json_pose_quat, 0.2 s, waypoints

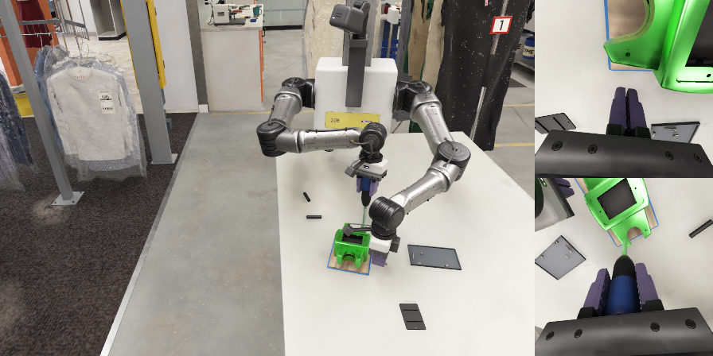R 502 58 205, 6 -1 -100, -41 -91 -1, 31. L 652 105 49, 0 -1 -100, -96 26 0, 2. Base. Camera 1611 -19 878, -84 -18 -50, -20 98 -3
{"right": {"position": [0.502, 0.058, 0.205], "rotation": [0.000, -0.977, 0.211, -0.030], "gripper": 0.031}, "left": {"position": [0.652, 0.105, 0.049], "rotation": [0.005, 0.607, -0.795, 0.005], "gripper": 0.002}, "base": [0.000, 0.000, 0.000]}

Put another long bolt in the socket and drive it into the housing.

{"right": {"position": [0.501, 0.058, 0.226], "rotation": [-0.007, -0.977, 0.210, -0.023], "gripper": 0.000}, "left": {"position": [0.642, 0.184, 0.062], "rotation": [0.037, 0.607, -0.794, 0.027], "gripper": 0.003}, "base": [0.000, 0.000, 0.001]}
